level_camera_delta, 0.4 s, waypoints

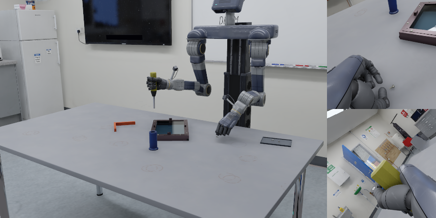R -87 320 1908, -35 -6 -93, -92 -16 36, 0, tips 36 65 102, 20 35 71, 5 34 71, -9 29 68, -21 29 65. L 292 585 1725, -25 94 24, 66 -2 75, 1, tips 18 -35 106, 18 -60 108, 6 -43 74, -10 -40 66, -21 -39 59. Base. Camera 602, -1 24 97, 100 2 0

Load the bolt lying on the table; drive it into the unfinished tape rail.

R500500500501500500500t497509494i501510482m500512486r499514485l498512480 L491516511500495500499t500499500i500500500m500500499r500500500l500500500 B500500500
